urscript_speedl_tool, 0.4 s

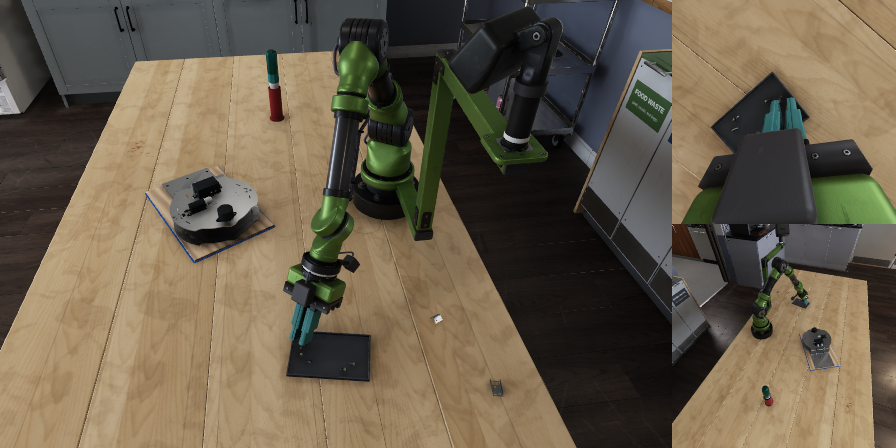R -64 721 526, -26 89 -38, -83 0 56, 10. Camera 765, 0 65 76, 100 0 0

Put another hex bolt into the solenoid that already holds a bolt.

speedl(in_tool([0.000, 0.003, 0.003, 0.01, 0.05, 0.00]), a=5)
rq_move(228)
